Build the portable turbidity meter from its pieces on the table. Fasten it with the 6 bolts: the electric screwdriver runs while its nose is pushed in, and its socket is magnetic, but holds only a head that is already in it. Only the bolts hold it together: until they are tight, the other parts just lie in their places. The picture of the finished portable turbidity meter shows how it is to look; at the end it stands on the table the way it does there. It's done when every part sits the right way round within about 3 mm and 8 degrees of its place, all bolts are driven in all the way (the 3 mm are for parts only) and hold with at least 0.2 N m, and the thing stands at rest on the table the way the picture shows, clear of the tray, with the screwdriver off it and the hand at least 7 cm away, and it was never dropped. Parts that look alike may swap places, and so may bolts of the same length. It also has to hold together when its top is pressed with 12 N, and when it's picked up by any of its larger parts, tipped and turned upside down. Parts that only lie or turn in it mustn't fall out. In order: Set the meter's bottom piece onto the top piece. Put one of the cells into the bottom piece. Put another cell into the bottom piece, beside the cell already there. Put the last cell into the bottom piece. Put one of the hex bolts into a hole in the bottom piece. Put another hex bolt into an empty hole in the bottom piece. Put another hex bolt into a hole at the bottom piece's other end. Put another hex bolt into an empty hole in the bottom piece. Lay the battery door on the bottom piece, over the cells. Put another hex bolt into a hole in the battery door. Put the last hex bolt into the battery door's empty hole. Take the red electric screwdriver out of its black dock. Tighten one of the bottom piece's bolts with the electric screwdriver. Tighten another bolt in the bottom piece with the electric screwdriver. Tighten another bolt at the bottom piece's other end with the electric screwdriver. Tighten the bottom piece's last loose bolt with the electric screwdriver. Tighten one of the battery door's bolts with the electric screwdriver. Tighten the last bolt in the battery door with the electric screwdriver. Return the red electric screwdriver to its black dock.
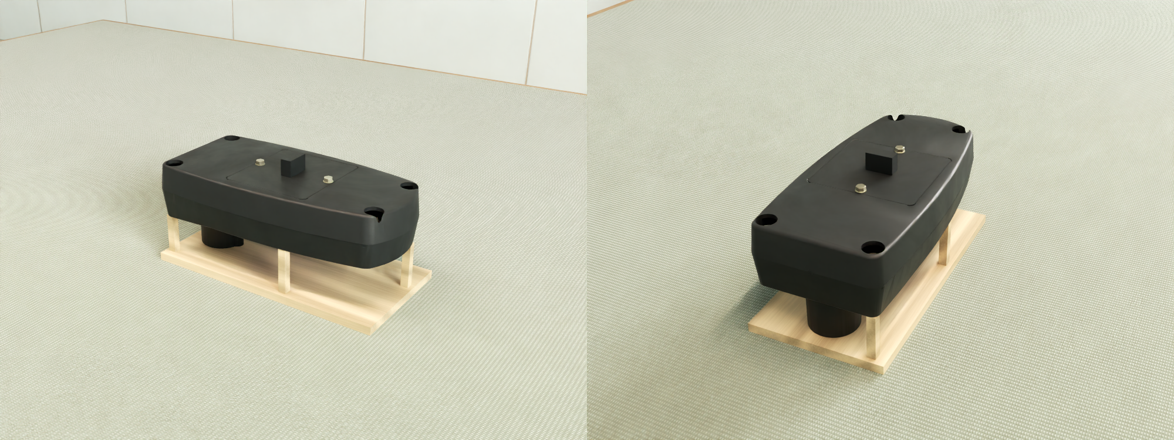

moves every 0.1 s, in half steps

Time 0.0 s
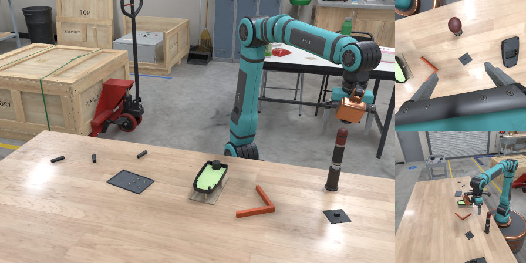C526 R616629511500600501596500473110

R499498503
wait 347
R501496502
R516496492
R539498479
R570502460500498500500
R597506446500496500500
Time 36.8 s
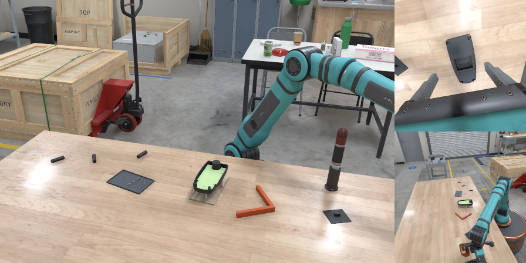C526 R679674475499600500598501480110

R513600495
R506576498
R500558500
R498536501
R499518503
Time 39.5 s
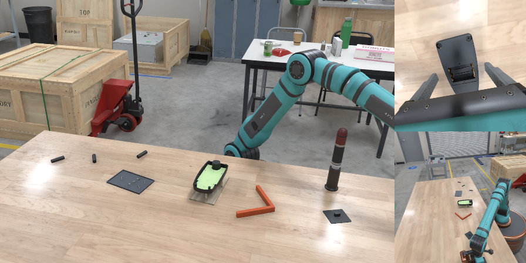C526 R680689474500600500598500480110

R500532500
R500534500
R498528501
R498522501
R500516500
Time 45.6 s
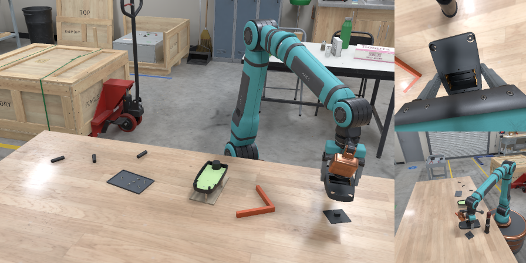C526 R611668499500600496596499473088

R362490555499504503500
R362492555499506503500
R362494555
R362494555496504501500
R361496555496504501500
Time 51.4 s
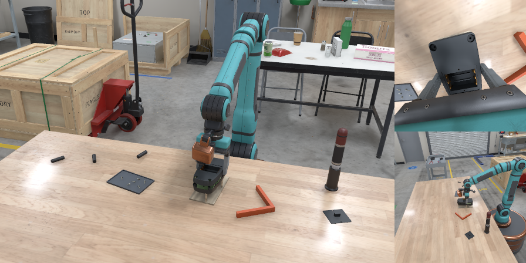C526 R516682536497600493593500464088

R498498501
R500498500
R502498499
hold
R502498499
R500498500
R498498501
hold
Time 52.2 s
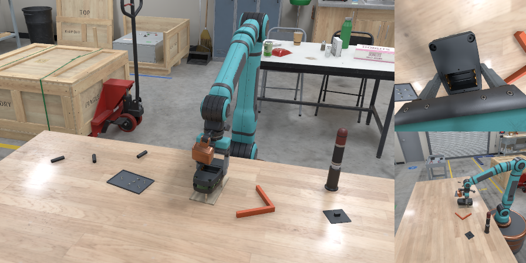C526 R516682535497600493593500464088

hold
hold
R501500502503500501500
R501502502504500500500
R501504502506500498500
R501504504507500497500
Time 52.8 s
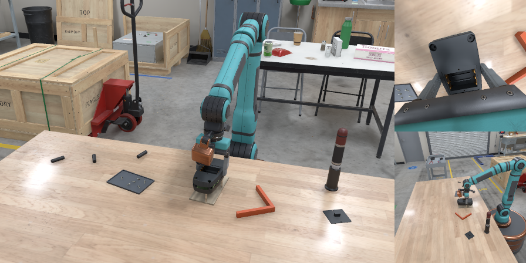C526 R515682535497600495593500464088

R501504504507500497500
R503504503507498497500
R503502501507496497500
R503502501
hold
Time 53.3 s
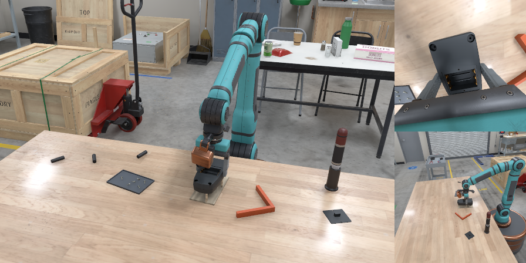C526 R516683536499600500594500465088

hold
R501500502500502500500
R499498503500504500500
R497498503500506500500
hold
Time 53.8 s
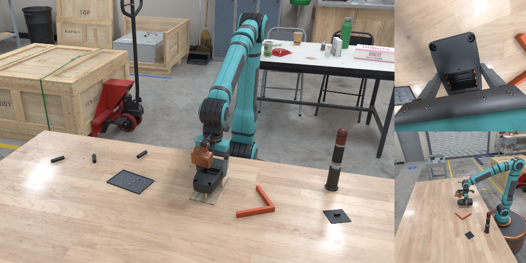C526 R516683536500600500593500463088

R499498503
R501500502500500500500
R503500501500498500500
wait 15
R503502501500498500521
hold
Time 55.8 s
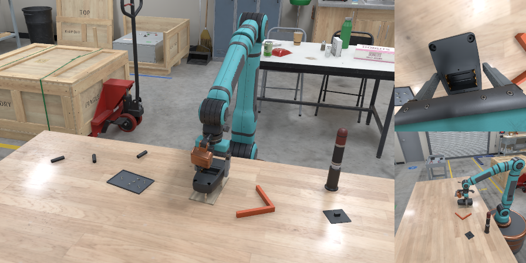C526 R516684536500600500593500463109

hold
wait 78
R501494502
R499474503
R495450504
R469430514498494501500
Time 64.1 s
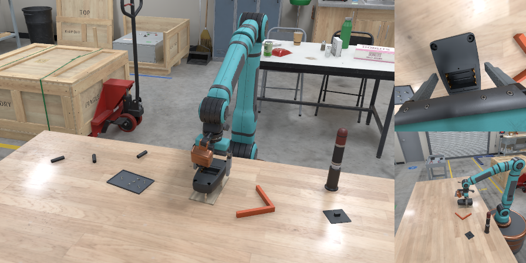C526 R515681536500600500593500464109

R438424528498490501500
R406432540500484500500
R384448549501482502500
R372462551501480502500
R367474555501478502460
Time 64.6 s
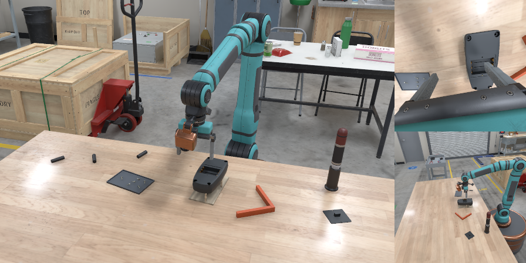C526 R498669542500600499596500473109

R363480557501478502460
R362484559503478501460
R359486558501478502460
R360490560501478502461
R360494560501478502500
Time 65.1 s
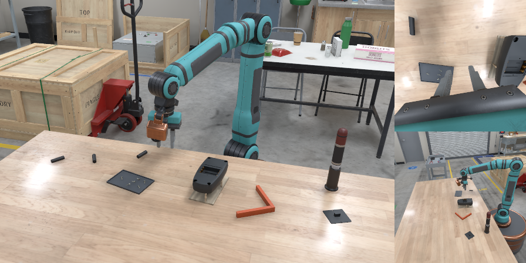C526 R471666553500600499599500488030

R360498560501480502500
R361502557503480501500
R362506559503478501500
R362510559501478502500
R362512559501478502500
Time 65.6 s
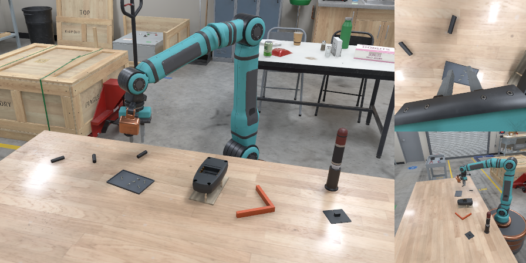C526 R444667564501600499600499502030

R362516559501478502500
R364520558501478502500
R364526558501478502500
R368534557501480502500
R373544555501480502500
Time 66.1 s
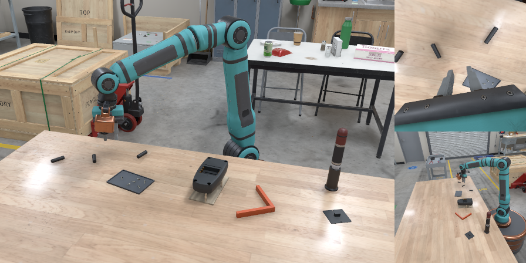C526 R417671574501600499599500517030

R384554549501480504500
R408560539503484501500
R433562528503488501500
R461556517
R480546510501496502500
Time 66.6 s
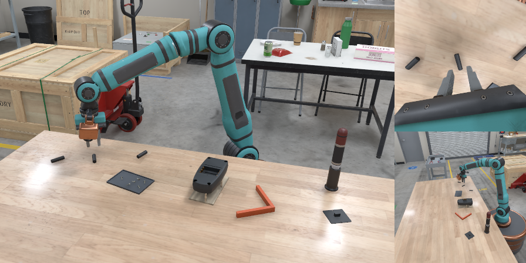C526 R400682581501600500596499526030

R493528505
R499514503
hold
hold
hold
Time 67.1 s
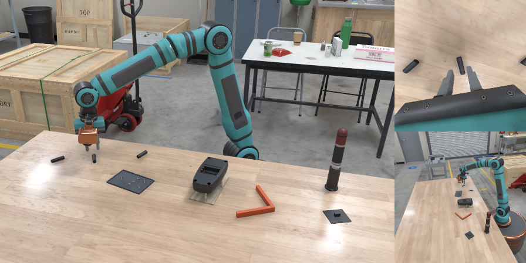C526 R399687582500600500596500527030

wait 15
R503500501
R504514499
R506528498
R506538498
R506538498
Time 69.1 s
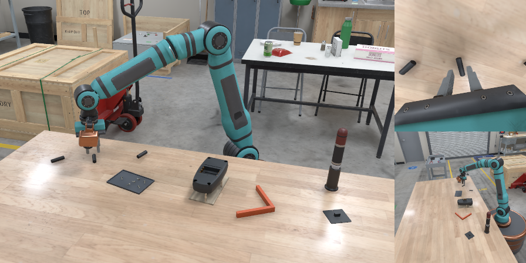C526 R399690582500600500596500527030

R504532499
R504526500
R503518501
R503510501
hold
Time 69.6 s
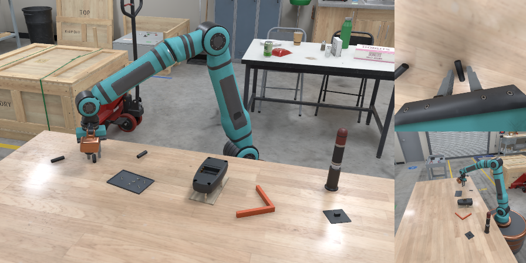C526 R399696581500600500596500527030

R503500501501500502470
hold
hold
hold
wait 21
R501494502
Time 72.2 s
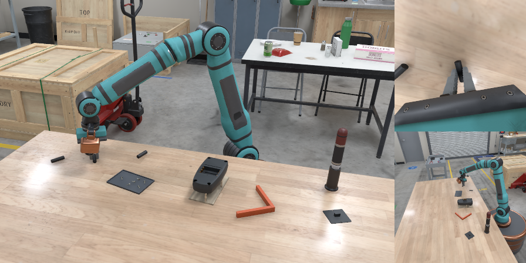C526 R399696581499600500596501527014

R503474501
R506450498
R526424490498494501500
R550408479498488501500
R580410467500480500500
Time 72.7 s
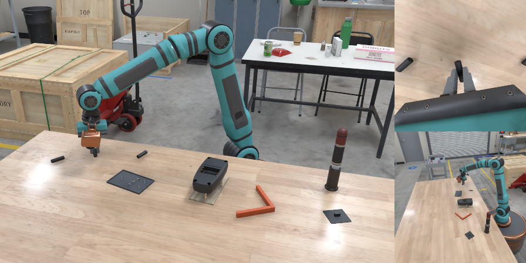C526 R402687580499600500596501529014

R601420457500476500500
R618438451500472500500
R627450447499472498500
R633460445499472498500
R635466444499472498500
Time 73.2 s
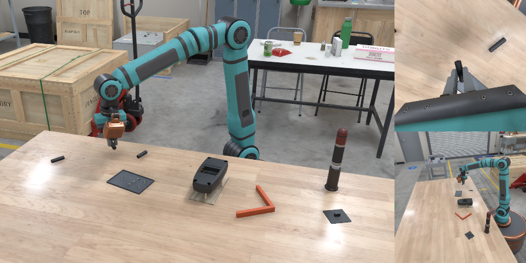C526 R424675571499600500589501546014

R635474444499470498500
R635478444499470498500
R635482444499470498500
R635484444500470500500
R637486443500470500500
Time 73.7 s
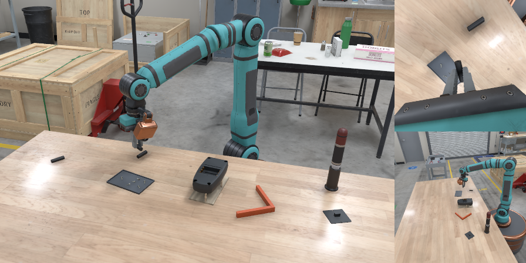C526 R450671560499600500578501563014

R637488443500470500500
R636492442499470498500
R634494442499470498500
R636496442499470498500
R636500442499470498500
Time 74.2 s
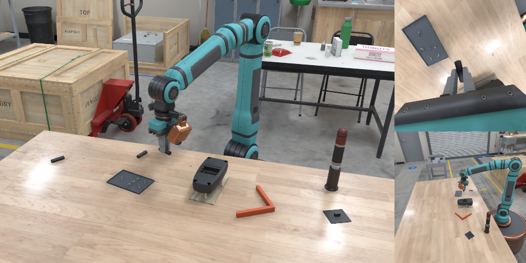C526 R476669548498600500564501577014

R638502441497470499500
R639504443497470499500
R635508444499470498500
R629510446499470498500
R611518453499474498500
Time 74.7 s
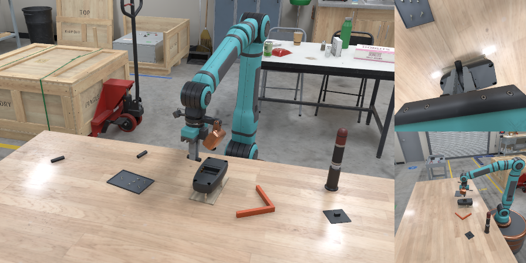C526 R502670537498600500547501588014

R589524464499478498500
R558528478
R532530488499492498500
hold
R506512500
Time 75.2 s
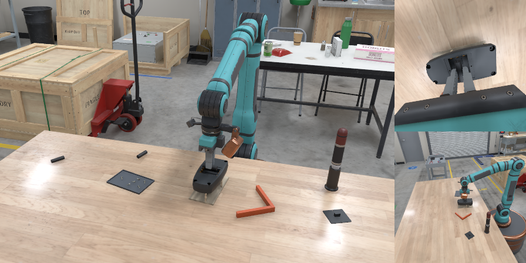C526 R514675532499600500538501593014

hold
hold
hold
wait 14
R501502502
R500510500
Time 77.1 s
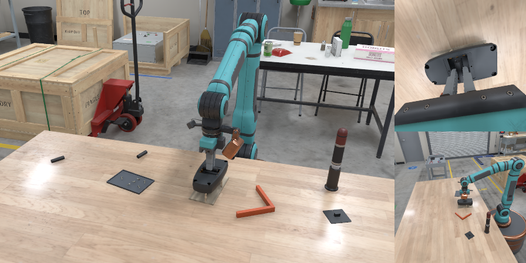C526 R514676532499600500538501593014

R500518500
R500520500
R501518502
R501514502
R501512502
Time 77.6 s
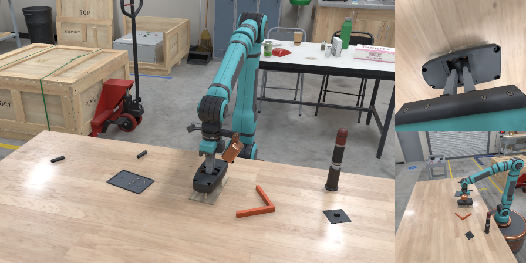C526 R514680532499600500538501593014

hold
R501506502
R501506502
R501506502
hold
hold
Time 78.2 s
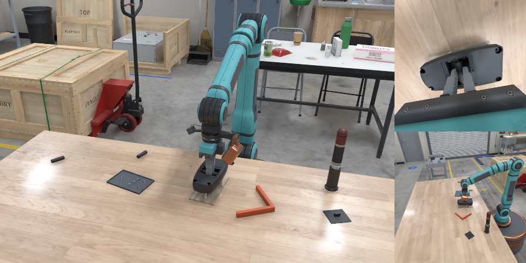C526 R514682532499600499538501593014

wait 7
R501502502500498500514
R501502502500498500504
hold
hold
hold
hold
hold
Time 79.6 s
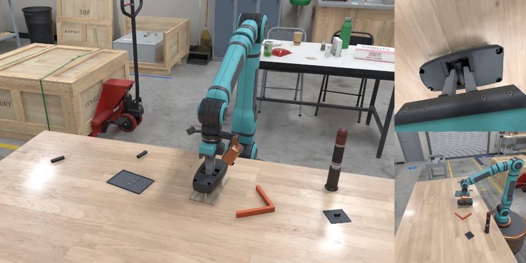C526 R514682532499600500537501593018

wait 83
R501494502
R501474502
R497452503500504500500
R481436507500510500500
R460434513500518500500
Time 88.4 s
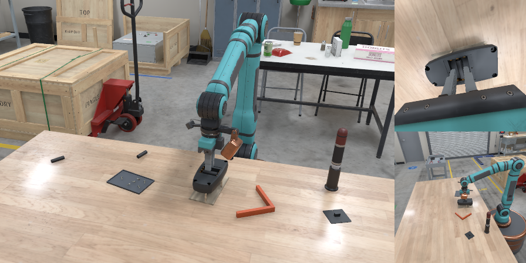C526 R513675533499600500540501592018

R434440519500528500500
R413450525500536500500
R394458530501542502500
R382464534501546502500
R375470537501548502500
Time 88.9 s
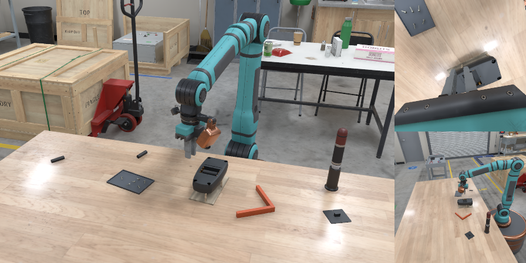C526 R494667537500600500561500579018

R374476540501548502512
R372480540501550502500
R370484541501550502500
R368486542501550502500
R368490542501548502500
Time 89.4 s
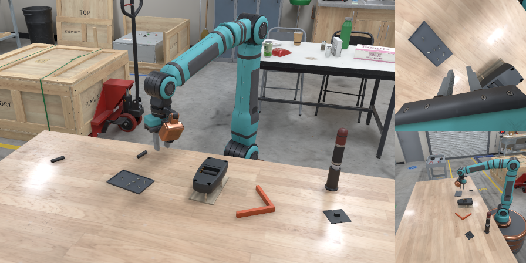C526 R469663545500600500584500554030

R368492540501548502500
R368494540501550502500
R366496541501550502500
R366498541501550502500
R366500541501550502500
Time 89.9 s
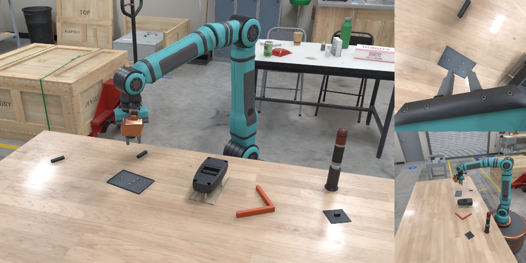C526 R443662552500600500597500524030

R368502540501550502500
R367502538501550502500
R367504538501548502500
R367508538501548502500
R367510538501548502500
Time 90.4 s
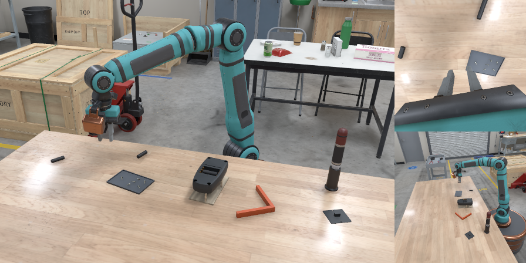C526 R416664559500600501600500491030

R367510538501550502500
R367512538501550502500
R369516537499550503500
R371520538499548503500
R373522538501548502500
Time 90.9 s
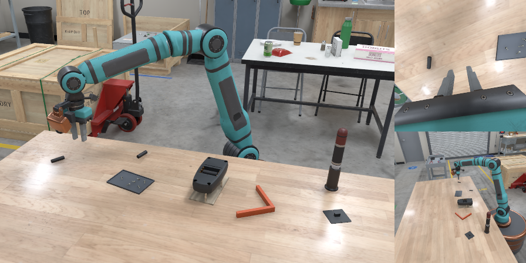C526 R390667566500600500591500458030

R373526538500550500500
R374534535500550500500
R377542536500548500500
R389550534501544502500
R404556530501538502500
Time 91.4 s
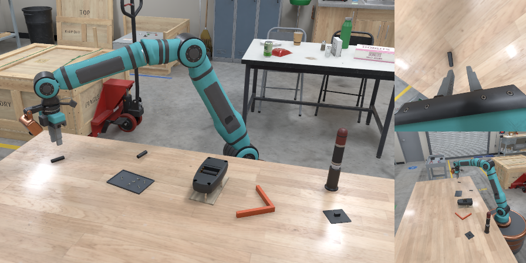C526 R366675572501600500573500431030

R429558523501530502500
R453558516501522502500
R473550508
R487540505
hold
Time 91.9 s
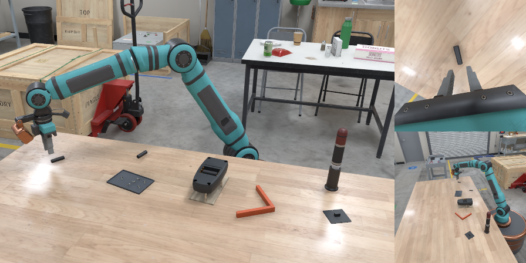C526 R358686575500600501564501423030

R499512503
hold
hold
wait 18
R503498501
R503510501498502501500
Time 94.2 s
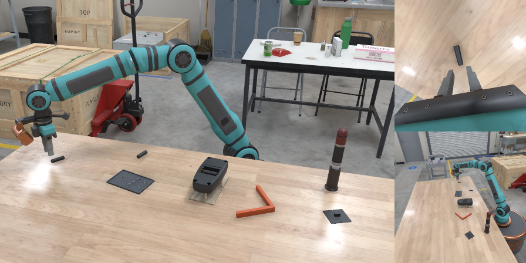C526 R358687575500600501564501423030

R504524499
R504534499
R504538499
R502532499
R503528501
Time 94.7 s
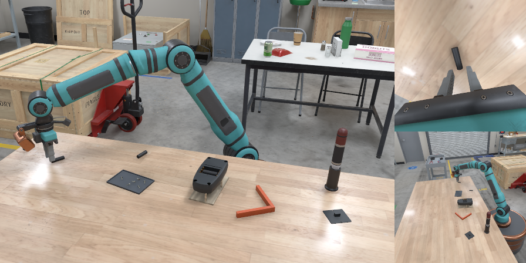C526 R358694575500600500563500422030

R503520501
R503512501
hold
R503500501500500500470
hold
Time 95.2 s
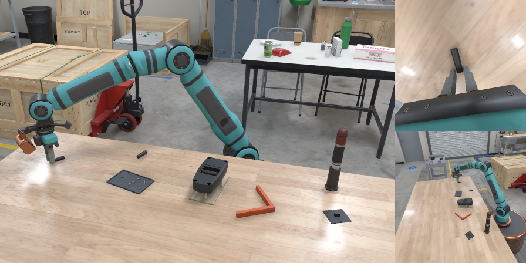C526 R358696575500600500563500422014

hold
hold
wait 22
R503480501
R504458500
R518430495498494501500
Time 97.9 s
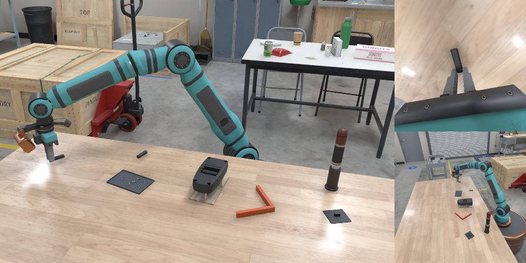C526 R358693575500600500563500423014

R535412491498486501500
R563408485497476503500
R588414477497466503500
R609424471495458504500
R623436468495454504500
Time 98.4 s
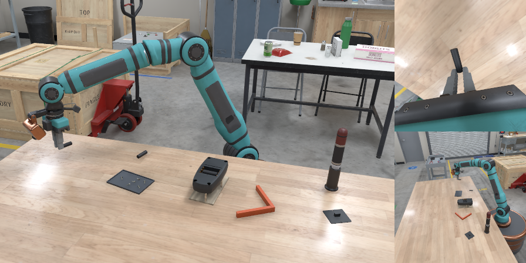C526 R372677571498600498577500436014

R631448467494452502500
R637458467494450502500
R639464466493450503500
R643468465493450503500
R645472464492450501500
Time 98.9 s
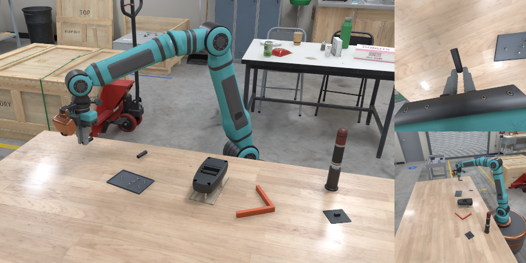C526 R399670564497600493594500466014

R645474464494450500500
R647478463494450500500
R648480463493450498500
R648482463491450499500
R648484461491450499500
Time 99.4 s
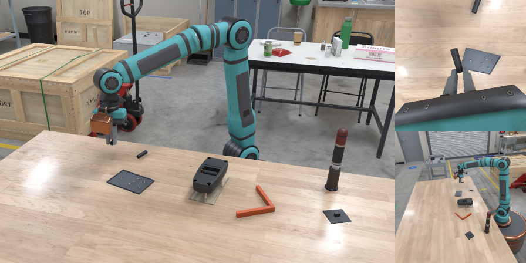C526 R427666557500599488600500499014

R648486461493450498500
R646490461493448498500
R647492463492448497500
R649492464492450497500
R649494464492450497500
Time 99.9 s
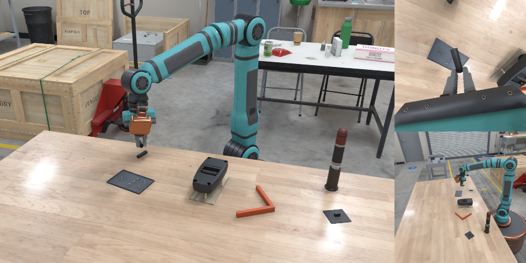C526 R455665549505599484594500533014

R647494465494450496500
R647496465493448494500
R647498463493448494500
R648500463493450494500
R647500465493450494500
